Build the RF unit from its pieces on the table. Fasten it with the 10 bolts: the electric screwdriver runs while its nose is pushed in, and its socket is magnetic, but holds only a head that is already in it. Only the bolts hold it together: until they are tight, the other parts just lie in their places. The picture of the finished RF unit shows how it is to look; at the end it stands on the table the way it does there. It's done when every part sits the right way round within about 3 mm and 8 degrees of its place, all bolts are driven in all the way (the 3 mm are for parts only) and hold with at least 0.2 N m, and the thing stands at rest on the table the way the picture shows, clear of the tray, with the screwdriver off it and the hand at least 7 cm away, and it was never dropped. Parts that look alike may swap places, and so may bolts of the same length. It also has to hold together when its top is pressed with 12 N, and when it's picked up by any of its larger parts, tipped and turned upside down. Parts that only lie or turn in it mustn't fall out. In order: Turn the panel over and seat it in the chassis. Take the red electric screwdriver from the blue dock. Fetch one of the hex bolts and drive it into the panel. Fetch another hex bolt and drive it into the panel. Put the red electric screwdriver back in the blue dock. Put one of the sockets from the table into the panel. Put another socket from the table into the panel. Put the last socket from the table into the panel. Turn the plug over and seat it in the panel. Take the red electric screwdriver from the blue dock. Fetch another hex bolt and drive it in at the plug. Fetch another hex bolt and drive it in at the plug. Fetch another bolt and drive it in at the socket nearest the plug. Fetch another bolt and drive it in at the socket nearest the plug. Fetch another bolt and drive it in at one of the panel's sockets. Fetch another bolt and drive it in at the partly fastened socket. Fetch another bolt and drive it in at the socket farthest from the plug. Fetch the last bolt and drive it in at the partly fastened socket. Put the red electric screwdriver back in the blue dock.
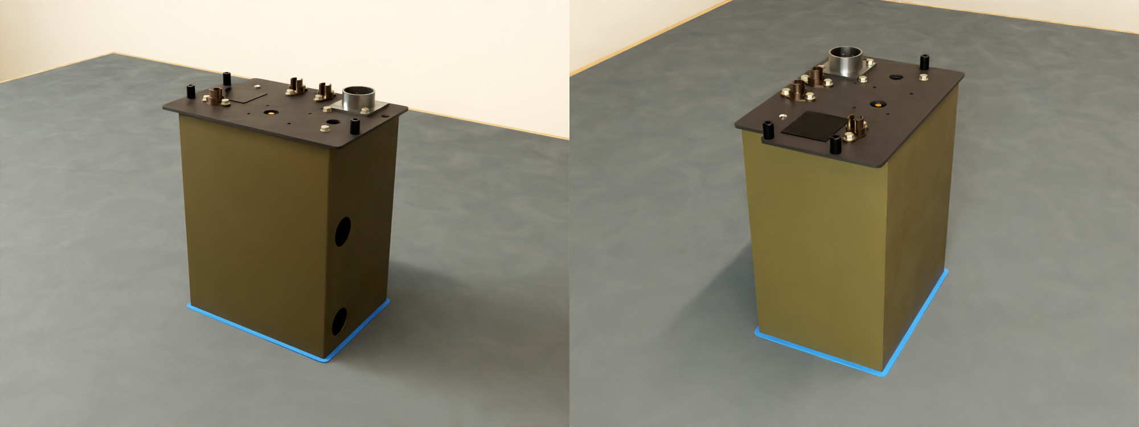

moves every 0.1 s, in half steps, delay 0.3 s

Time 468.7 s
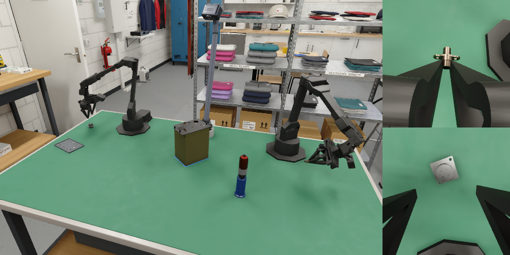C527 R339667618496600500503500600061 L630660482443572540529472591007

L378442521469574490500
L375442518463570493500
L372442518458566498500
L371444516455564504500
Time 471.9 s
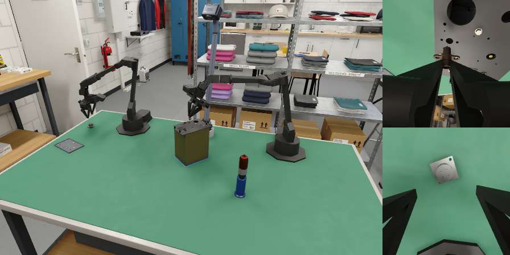C527 R339667618496600500503500600061 L499633537455588484560516422007

hold
hold
hold
hold
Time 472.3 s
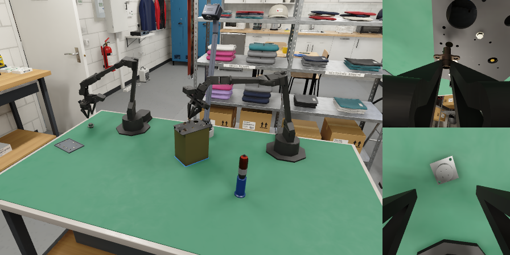C527 R339667618496600500503500600061 L498634537455588483560516422007

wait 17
L497486494
L496482496
L497484497
L500484500
L500484500
L500486500
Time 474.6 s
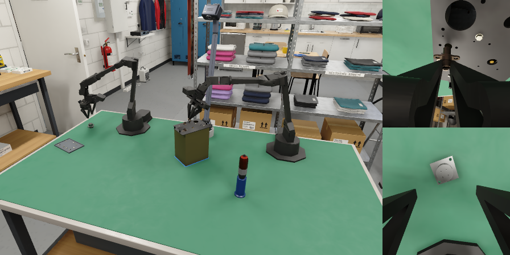C527 R339667618496600500503500600061 L499635536456588483560516422007

L501488501
L501486501
L501486499
L500484494
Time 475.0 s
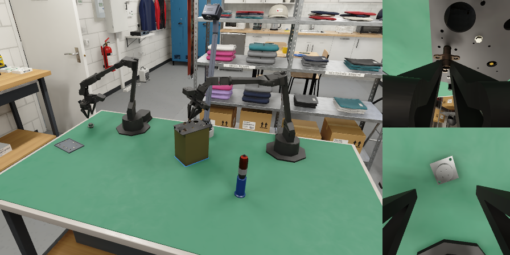C527 R339667618496600500503500600061 L499635536456588483561516422007

L497484491
L496482490
L495482488
L493482487
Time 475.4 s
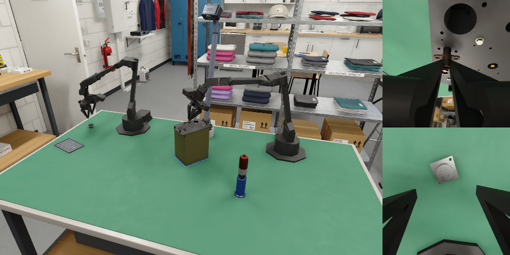C527 R339667618496600500503500600061 L499636536455588483560516422007

L492482491
L490484495
L496484498
L500484500
L503482500
hold
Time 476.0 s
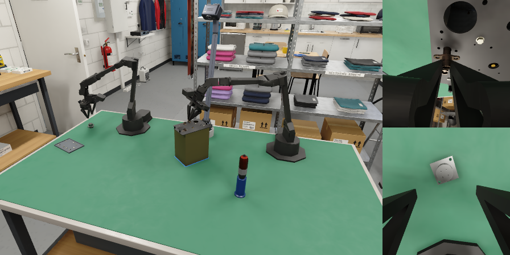C527 R339667618496600500503500600061 L498637536456588483560516422007

hold
hold
hold
hold
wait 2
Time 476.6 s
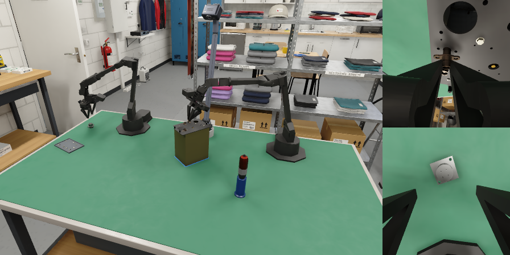C527 R339667618496600500503500600061 L498637536455588483561516422007

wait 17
L503472503497500508500
L503464503492500515500
L503464503488500517500
L503464503487500518500
L504466504485500516500
L504466504485500516500
L504468504484500515500
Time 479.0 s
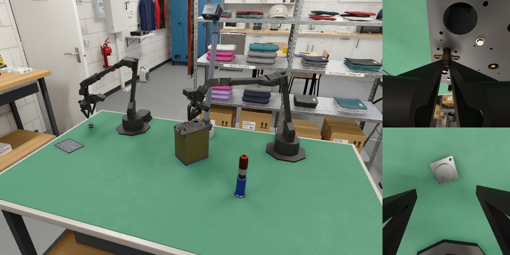C527 R339667618496600500503500600061 L498637536453586481561515422007

L504468504484502515500
L504468504484502515500
L505470506485502516500
L504470507487502515500
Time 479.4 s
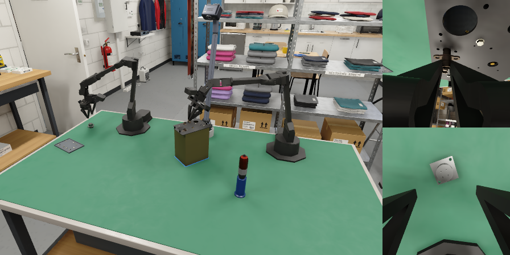C527 R339667618496600500503500600061 L499637536450582474561512421007

L504472507487502515500
L503478506488502511500
L503484506
L503484506
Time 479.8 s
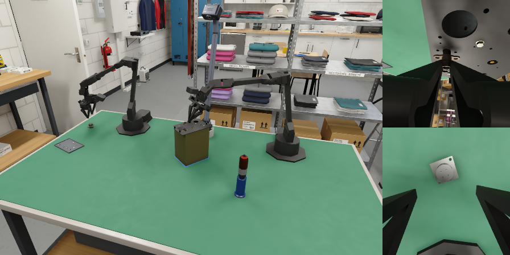C527 R339667618496600500503500600061 L499637536446578467560508420007

hold
hold
hold
hold
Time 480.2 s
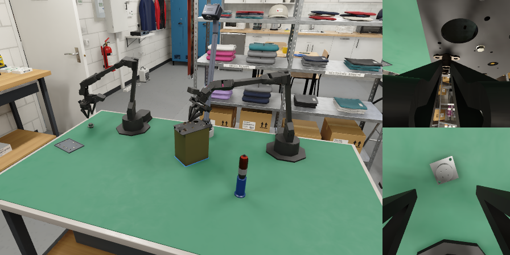C527 R339667618496600500503500600061 L499638536445575464560505420007

hold
hold
hold
hold
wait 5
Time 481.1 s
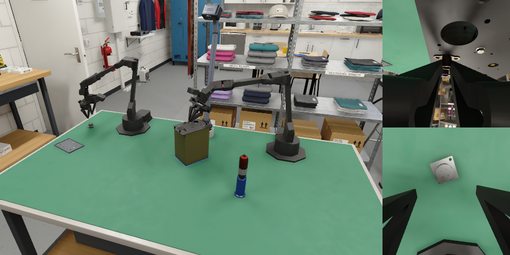C527 R339667618496600500503500600061 L499639536444575464559505420007

hold
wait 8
L501476504500500506514
L501476504500500506510
hold
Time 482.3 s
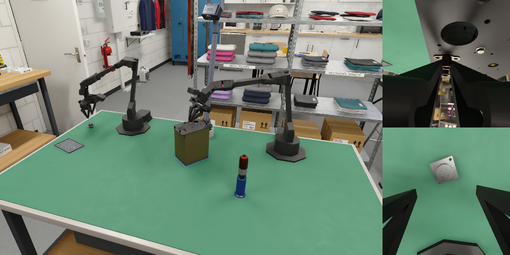C527 R339667618496600500503500600061 L499639536444575464559505420007

hold
hold
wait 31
L500474506
hold
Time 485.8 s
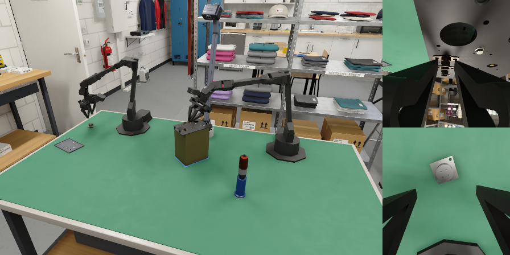C527 R339667618496600500503500600061 L499639536445575463560505420017

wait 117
R493496501500500503480
R490512498500498503500
R487532498499498501500
R485550498
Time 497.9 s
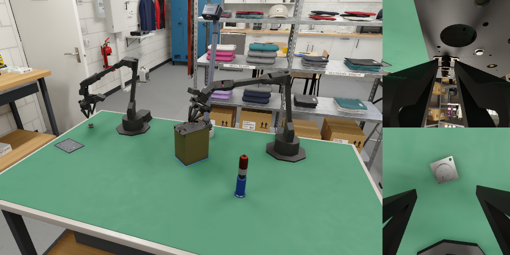C527 R339667618496600500503500600060 L499639537445575463560505420017

R486556499497498500500
R489550500
R493540501
R496524501
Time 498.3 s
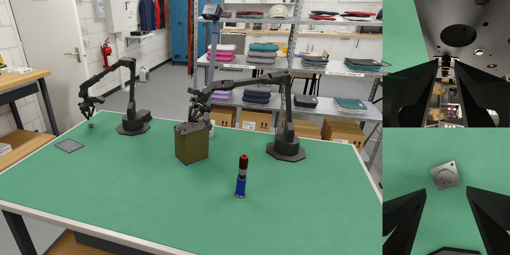C527 R337672618496600500502500600041 L499639537445575463560505420017

hold
hold
hold
hold
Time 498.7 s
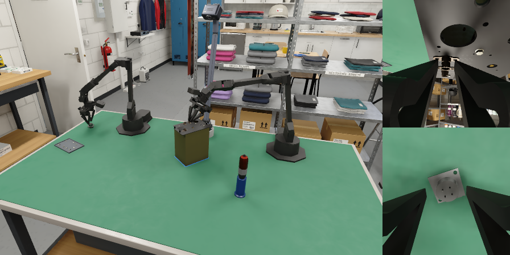C527 R336679618497600499502501600041 L499639537445575463560505420017

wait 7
R497504503
R498514504
R498518504501502501500
R498518504
R498512504
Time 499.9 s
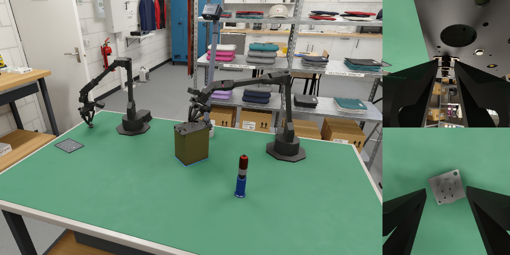C527 R336680618496600499502501600041 L499639537445575463560505420017

hold
R497502503
hold
hold
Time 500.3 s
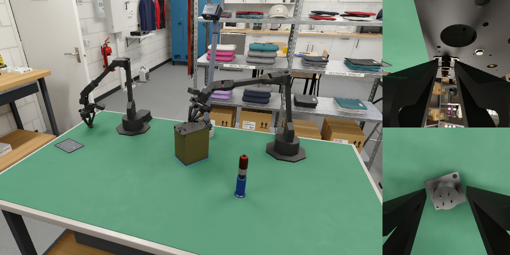C527 R336682618497600500502501600041 L499639537445575463560505420017

hold
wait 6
R497498503499502501460
R497498503499502501460
R497496503499502501465
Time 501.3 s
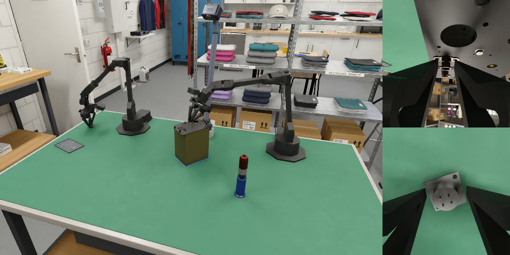C527 R336683618497600500502500600041 L499639537445575463560505420017

hold
hold
hold
hold
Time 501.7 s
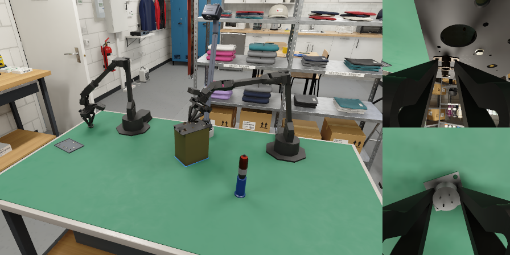C527 R336683618497600499503501600024 L499639537445575463560505420017

hold
hold
R496496501
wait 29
R493480501500500503500 L500458506
R486456499500500506500 L504432507501502510525
R482434484497494506500 L496416498500510508500
R476416459491486508500 L481406485500522506500
R480424423484472506500 L463406463498536504500
R486442390476462503500 L449406436495546507500
R491458369472456502500 L439406420494552511500
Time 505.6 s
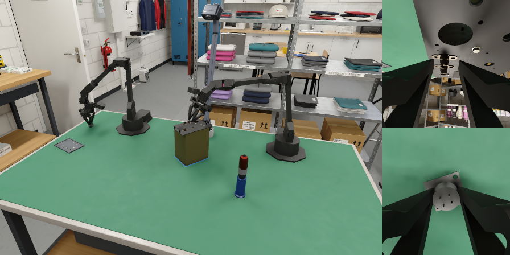C527 R337680618498600499503501600024 L500637537445576464559504419030

R494466361469454502500 L435408418491556517500
R502470359467454503500 L436408420488558522500
R510472357466454502500 L438408424483560526500
R519470359466454502500 L439408426478560532500
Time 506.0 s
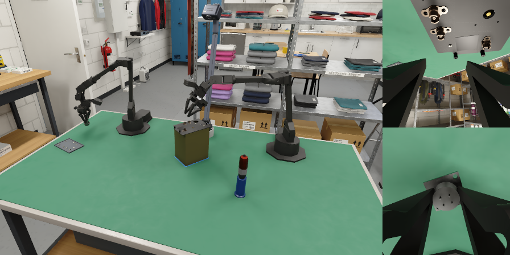C527 R336672605500599488486512598024 L494627531439576476536499407042

R525468359466454502500 L442408426473558536500
R533466363465456500500 L445410429467556538500
R539464363465456500500 L449412430465554541500
R546462367465456500500 L456420435463548543500
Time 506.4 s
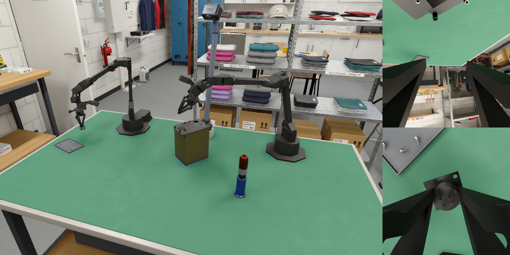C527 R338669583506596472462528588024 L485617519428569493502491400042

R552460367465456500500 L463426439462540541500
R559456372462456500500 L468434445465532538500
R563454376460456499500 L473440454468526536500
R570450381460458499500 L480446461473520530500
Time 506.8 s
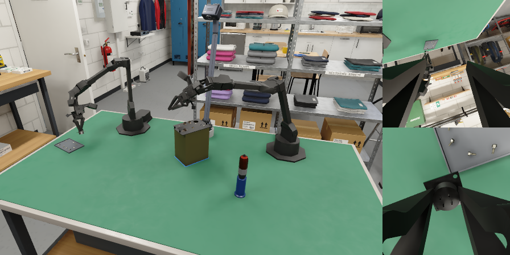C527 R345666563516589458442543570024 L476608508417555506473470409042

R575448387460460499500 L487450468478514526500
R581446390460460499500 L494454476485508522500
R587444394459460497500
R590440400459460497500
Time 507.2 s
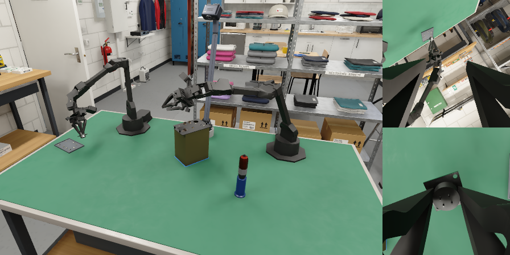C527 R356661545529580447429555545024 L471604501411544512464449422042

R594438404458460496500
R598436412458462496500
R602434416456464494500
R606432420458464493500
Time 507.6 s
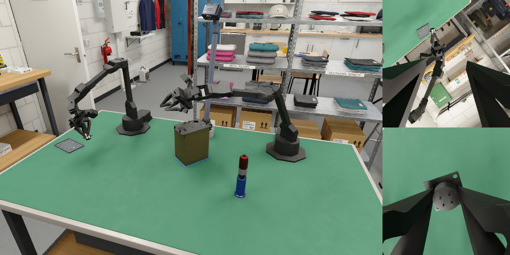C527 R369654529543568440424563516024 L470602498409539513465442426042

R609428426456464491500
R611426432456466491500
R613424436455466490500
R615424442455468490500
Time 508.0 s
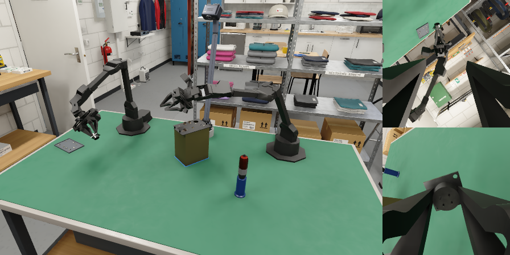C527 R385647517557554438425565487024 L470602498409538513465442426042

R619422449454468488500
R622420458454470486500
R622420466454472486500
R620418473454474483500
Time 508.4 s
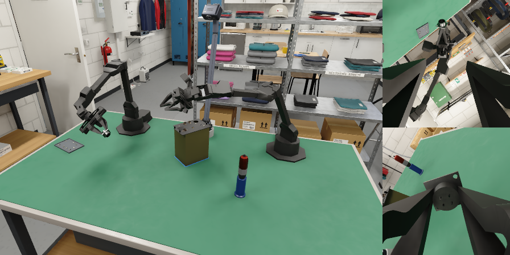C527 R403638507571537441434563460024 L470602498409538513465442426042

R620416479454474483500
R619414485454476480500 L503470494
R619414490456478479500
R612418497458480479500
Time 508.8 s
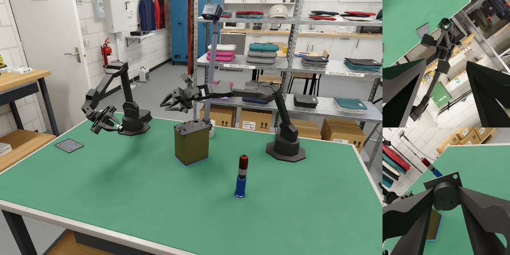C527 R422629502582519446446555437024 L470602498409538513465442426042

R602424501461482479500
R588430503465484480500
R573438506471488483500
R561444506475492485500
